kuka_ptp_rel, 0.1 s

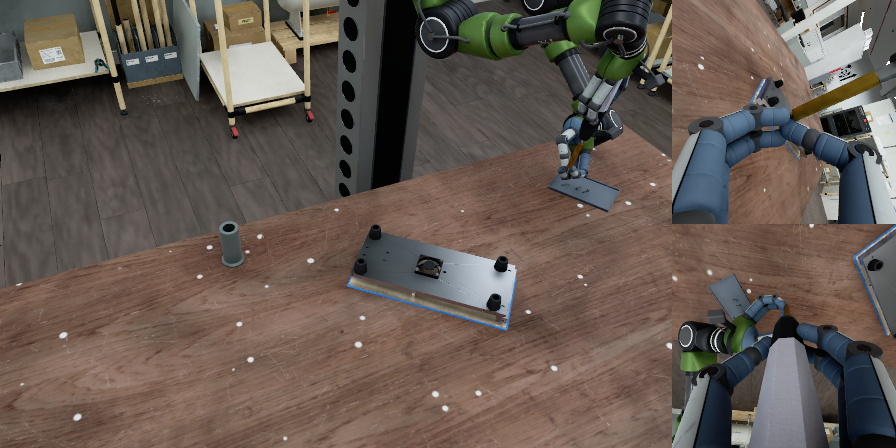R joints -10 26 92 45 -109 121, 568 -50 1073, -11 3 -99, 2 -100 -3, 19, tips 0 -17 145, 12 20 146, -12 18 146. L joints -7 17 38 115 -93 19, 549 -54 918, 44 -87 -21, -40 -40 83, 0, tips 0 5 129, 12 -4 131, -12 -5 131. Torso joints 743. Base. Camera 1071 -1044 1683, -59 44 -68, 59 81 2

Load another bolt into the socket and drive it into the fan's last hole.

R: PTP_REL {A1 0.10, A2 -0.70, A3 1.04, A4 -0.65, A5 1.67, A6 2.22}
R: GRIP(3.8)
L: PTP_REL {A1 -0.01, A2 -0.05, A3 0.09, A4 0.00, A5 0.02, A6 0.03}
